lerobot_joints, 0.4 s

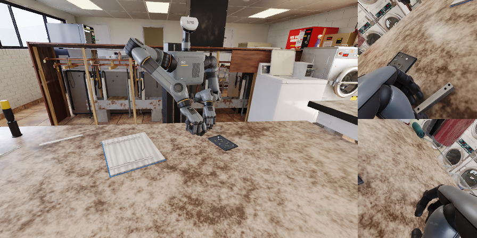R joints 93 78 -118 103 67 -24 49, 643 -310 885, -2 -3 -100, 97 22 -2, 10, tips 17 28 108, 26 65 109, 6 44 75, -13 40 67. L joints 6 17 -57 117 -10 -77 42, 415 -35 776, 0 0 -100, -93 36 0, 24, tips 17 -27 123, 25 -68 125, 6 -67 124, -13 -40 66. Torso joints 620. Base. Camera 1192 -722 1245, -79 47 -38, 50 86 2
{"right_j1.pos": 92.6, "right_j2.pos": 78.1, "right_j3.pos": -117.7, "right_j4.pos": 102.6, "right_j5.pos": 67.1, "right_j6.pos": -24.5, "right_j7.pos": 48.6, "right_grip.pos": 10, "right_thumb_x.pos": 17.1, "right_thumb_y.pos": 28.0, "right_thumb_z.pos": 108.0, "right_index_x.pos": 25.6, "right_index_y.pos": 65.2, "right_index_z.pos": 109.1, "right_middle_x.pos": 5.6, "right_middle_y.pos": 43.8, "right_middle_z.pos": 74.7, "right_ring_x.pos": -13.1, "right_ring_y.pos": 40.5, "right_ring_z.pos": 66.5, "left_j1.pos": 6.3, "left_j2.pos": 17.5, "left_j3.pos": -57.2, "left_j4.pos": 117.5, "left_j5.pos": -9.8, "left_j6.pos": -77.5, "left_j7.pos": 42.2, "left_grip.pos": 25, "left_thumb_x.pos": 16.9, "left_thumb_y.pos": -26.7, "left_thumb_z.pos": 123.0, "left_index_x.pos": 25.4, "left_index_y.pos": -67.7, "left_index_z.pos": 124.8, "left_middle_x.pos": 5.6, "left_middle_y.pos": -67.4, "left_middle_z.pos": 124.3, "left_ring_x.pos": -13.1, "left_ring_y.pos": -40.4, "left_ring_z.pos": 66.3, "t1.pos": 619.9, "forward.pos": 0.0, "left.pos": 0.0, "turn_left.pos": 0.0}

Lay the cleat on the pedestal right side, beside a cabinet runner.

{"right_j1.pos": 92.6, "right_j2.pos": 78.1, "right_j3.pos": -117.7, "right_j4.pos": 102.5, "right_j5.pos": 67.2, "right_j6.pos": -24.5, "right_j7.pos": 48.6, "right_grip.pos": 11, "right_thumb_x.pos": 17.1, "right_thumb_y.pos": 27.8, "right_thumb_z.pos": 108.0, "right_index_x.pos": 25.1, "right_index_y.pos": 65.3, "right_index_z.pos": 109.1, "right_middle_x.pos": 5.6, "right_middle_y.pos": 43.4, "right_middle_z.pos": 74.2, "right_ring_x.pos": -13.2, "right_ring_y.pos": 40.5, "right_ring_z.pos": 66.6, "left_j1.pos": 6.3, "left_j2.pos": 17.5, "left_j3.pos": -57.2, "left_j4.pos": 117.4, "left_j5.pos": -9.7, "left_j6.pos": -77.5, "left_j7.pos": 42.1, "left_grip.pos": 12, "left_thumb_x.pos": 16.9, "left_thumb_y.pos": -31.7, "left_thumb_z.pos": 123.0, "left_index_x.pos": 24.3, "left_index_y.pos": -59.8, "left_index_z.pos": 124.1, "left_middle_x.pos": 5.6, "left_middle_y.pos": -59.2, "left_middle_z.pos": 124.4, "left_ring_x.pos": -13.3, "left_ring_y.pos": -40.4, "left_ring_z.pos": 66.4, "t1.pos": 619.8, "forward.pos": 0.0, "left.pos": 0.0, "turn_left.pos": 0.0}
